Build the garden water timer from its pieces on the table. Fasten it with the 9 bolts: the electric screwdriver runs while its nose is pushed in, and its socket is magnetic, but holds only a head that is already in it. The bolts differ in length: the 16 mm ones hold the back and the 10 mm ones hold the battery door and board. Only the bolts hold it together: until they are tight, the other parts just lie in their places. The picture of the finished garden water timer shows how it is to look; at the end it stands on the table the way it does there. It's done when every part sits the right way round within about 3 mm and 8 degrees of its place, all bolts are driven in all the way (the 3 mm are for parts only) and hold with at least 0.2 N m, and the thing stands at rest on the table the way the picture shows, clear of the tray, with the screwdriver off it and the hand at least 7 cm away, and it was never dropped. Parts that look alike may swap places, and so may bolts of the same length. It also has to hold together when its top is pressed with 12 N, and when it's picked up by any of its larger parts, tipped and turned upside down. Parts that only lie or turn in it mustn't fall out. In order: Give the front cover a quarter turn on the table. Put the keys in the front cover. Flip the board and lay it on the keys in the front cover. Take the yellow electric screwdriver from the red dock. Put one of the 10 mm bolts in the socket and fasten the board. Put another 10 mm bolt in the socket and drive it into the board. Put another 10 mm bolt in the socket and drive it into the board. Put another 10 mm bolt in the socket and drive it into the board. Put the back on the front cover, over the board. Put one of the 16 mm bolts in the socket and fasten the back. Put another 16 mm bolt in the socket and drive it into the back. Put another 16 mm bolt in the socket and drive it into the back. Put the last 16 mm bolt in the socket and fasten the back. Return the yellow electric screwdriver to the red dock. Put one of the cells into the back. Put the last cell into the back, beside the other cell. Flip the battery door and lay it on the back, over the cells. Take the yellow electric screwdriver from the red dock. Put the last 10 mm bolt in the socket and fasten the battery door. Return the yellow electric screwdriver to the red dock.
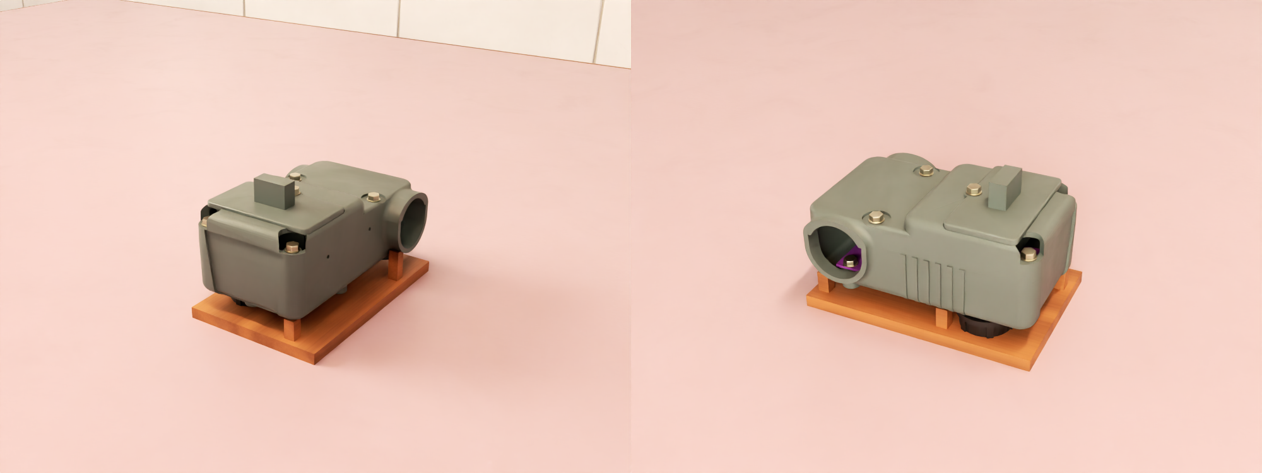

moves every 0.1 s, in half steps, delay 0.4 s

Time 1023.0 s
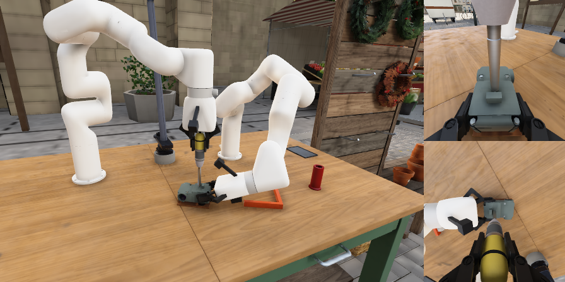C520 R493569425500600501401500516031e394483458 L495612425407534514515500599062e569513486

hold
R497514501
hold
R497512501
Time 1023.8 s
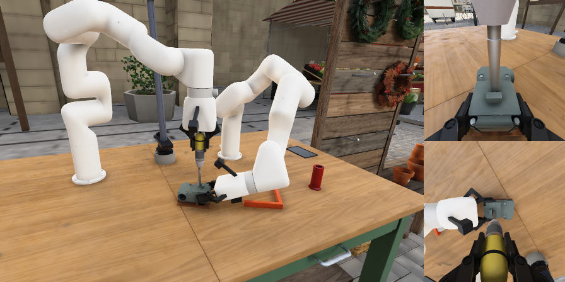C520 R493569425500600501401500516031e394483458 L495612425407534514515500599062e569513486

hold
hold
hold
R497514501
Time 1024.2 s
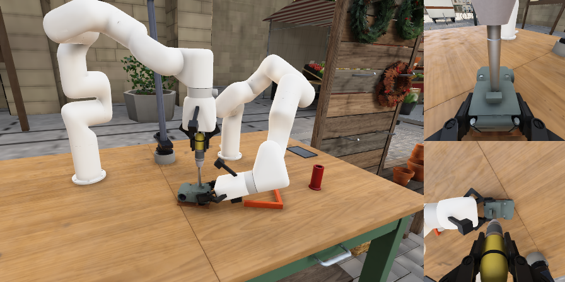C520 R493569425501600501401500516031e394483458 L495612425407534514515500599062e568513486

hold
hold
hold
R496514500
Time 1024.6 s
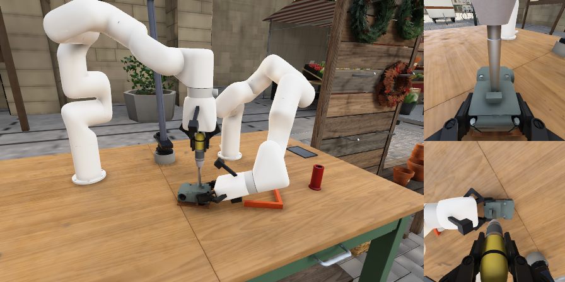C520 R493569425500600501401500516031e394483458 L495612425407534514515500599062e568513486

hold
hold
hold
hold
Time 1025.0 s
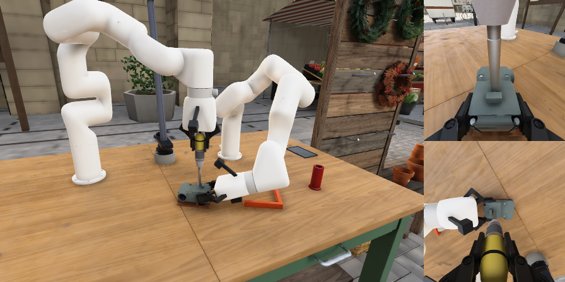C520 R493570425501600501401500516031e394483458 L495612425407534514515500599062e568513486

hold
R495514502
R497516503
hold
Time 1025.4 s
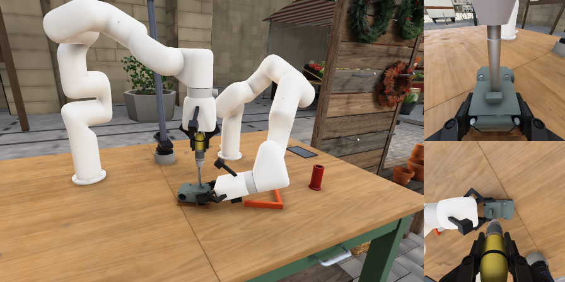C520 R493570425501600501401501515031e394483458 L495612425407534514515500599062e568513486

hold
R497516501
hold
hold
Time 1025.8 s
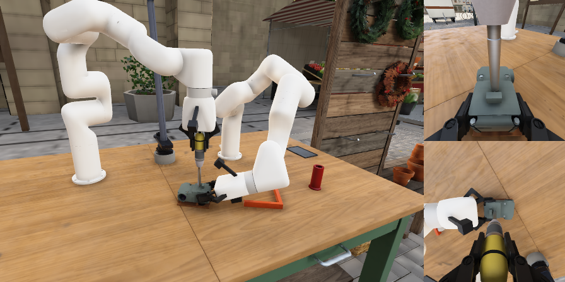C520 R493570425501600500401501516031e394483458 L495612425407534514515500599062e568513486

hold
hold
hold
R496518500
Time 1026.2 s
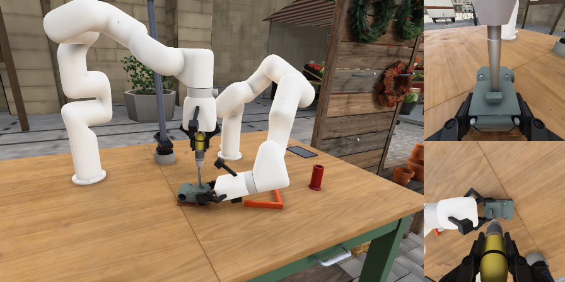C520 R493570425500600500401500516031e394483458 L495612425407534514515500599062e568513486

hold
hold
hold
hold
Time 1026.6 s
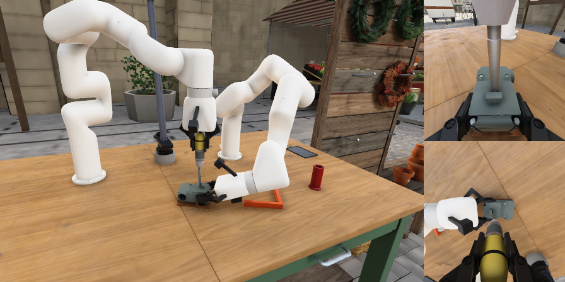C520 R493570425501600501401500516031e394483458 L495612425407534514515500599062e568513486

R496520498
hold
hold
hold
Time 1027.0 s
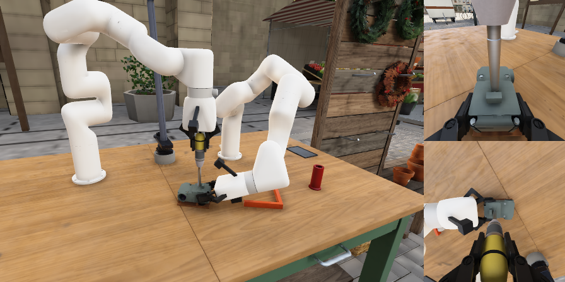C520 R493570425501600501401501515031e394483458 L495612425407534514515500599062e569513486

hold
hold
hold
hold
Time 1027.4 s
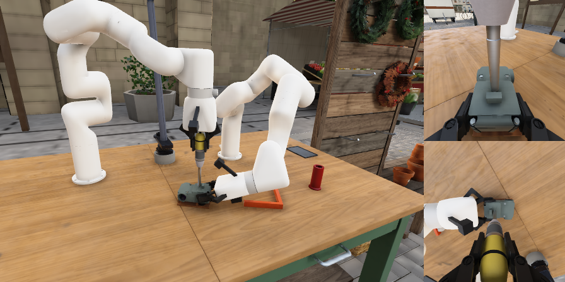C520 R493570425500600501401500515031e394483458 L495612425407534514515500599062e569513486

hold
R496520500
hold
hold
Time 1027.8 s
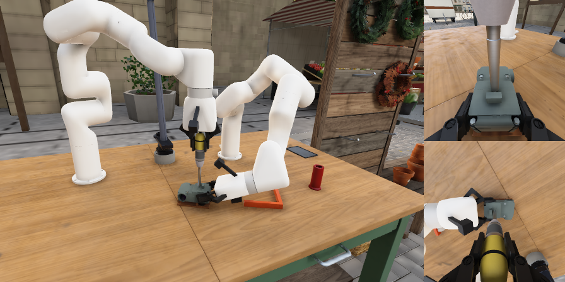C520 R493570425500600501401500515031e394483458 L495612425407534514515500599062e569513486

hold
hold
hold
hold
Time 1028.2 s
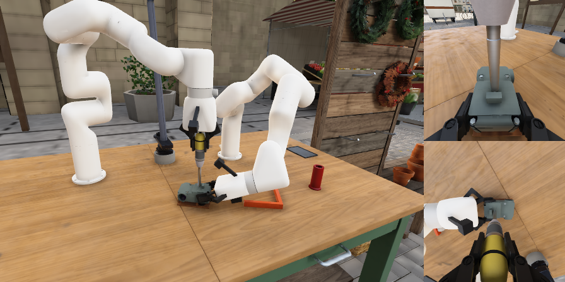C520 R493570425500600501401500515031e394483458 L495612425407534514515500599062e569513486

hold
hold
hold
R496518500
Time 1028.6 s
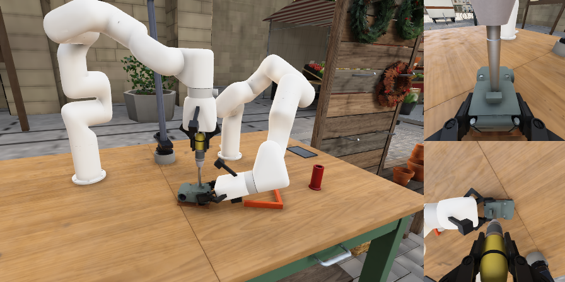C520 R493570425500600501401500515031e394483458 L495612425407534514515500599062e569513486

hold
hold
hold
hold
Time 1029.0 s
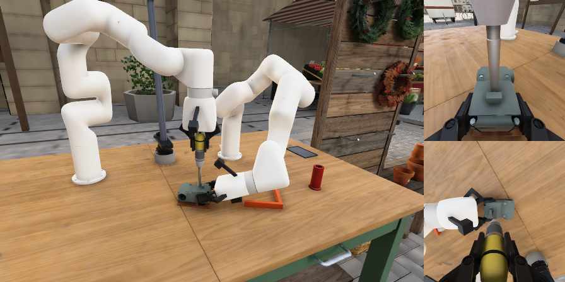C520 R493570425501600501401500516031e394483458 L495612425407534514515500599062e568513486

hold
R497520501
hold
hold
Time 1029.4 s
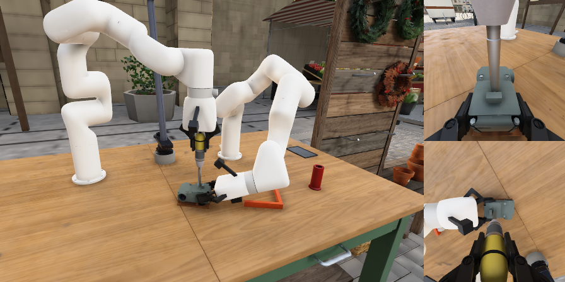C520 R493570425501600501401500515031e394483458 L495612425407534514515500599062e569513486

hold
hold
hold
hold
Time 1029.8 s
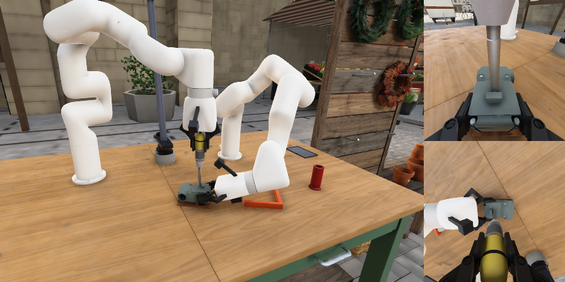C520 R493570425500600501401500516031e394483457 L495612425407534514515500599062e568513486

hold
hold
hold
hold
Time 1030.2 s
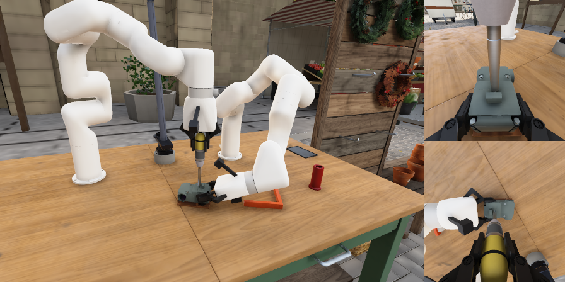C520 R493570425500600501401500515031e394483458 L495612425407534514515500599062e569513486

hold
hold
R495520502
hold
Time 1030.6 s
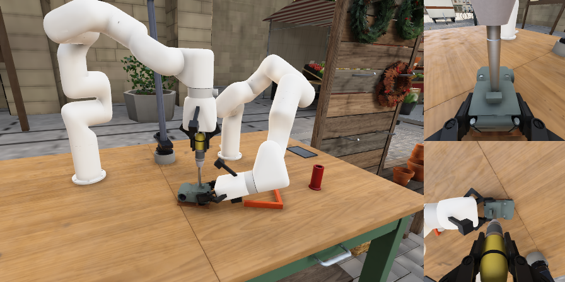C520 R493570425500600501401500515031e394483458 L495612425407534514515500599062e568513486

R494520499
R494520499
hold
R496522500
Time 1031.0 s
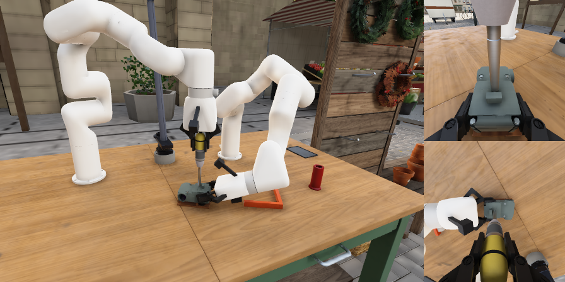C520 R493570425500600501401500516031e394483458 L495612425407534514515500599062e569513486

hold
hold
R495522502
R495524502
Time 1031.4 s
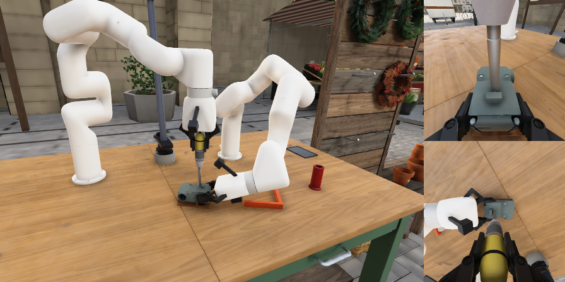C520 R493570425501600501401501515031e394483458 L495612425407534514515500599062e569513486

hold
hold
hold
hold
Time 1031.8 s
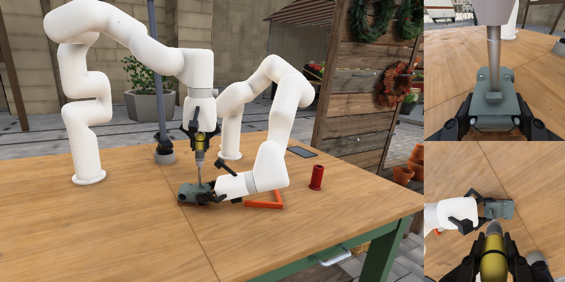C520 R493570425500600501401500515031e394483458 L495612425407534514515500599062e569513486

hold
hold
hold
hold
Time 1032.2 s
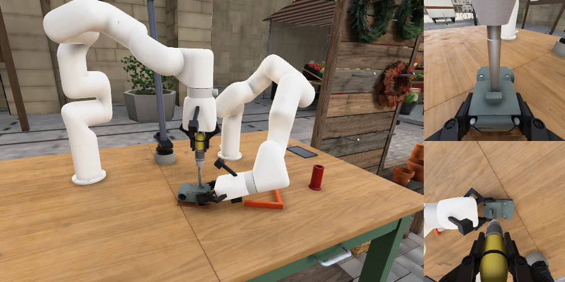C520 R493570425501600501401501515031e394483458 L495612425407534514515500599062e569513486

hold
hold
hold
hold
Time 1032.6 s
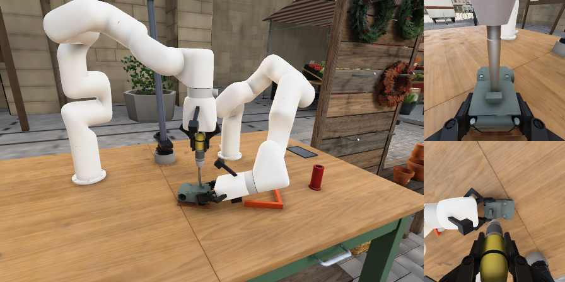C520 R493570425500600501401500516031e394483458 L495612425407534514515500599062e569513486

hold
hold
R495526502
hold
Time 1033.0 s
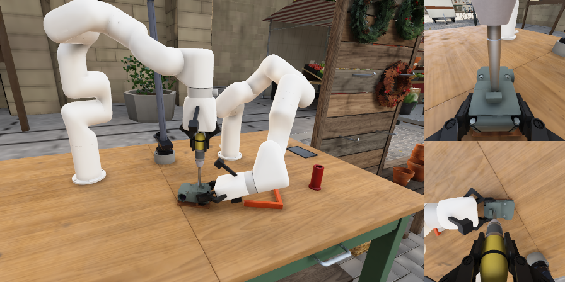C520 R493570425501600500401501515031e394483458 L495612425407534514515500599062e569513486

hold
hold
hold
hold
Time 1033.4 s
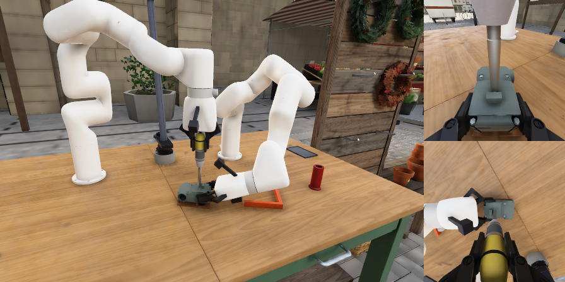C520 R493570425500600501401500516031e394483458 L495612425407534514515500599062e569513486

hold
hold
hold
hold
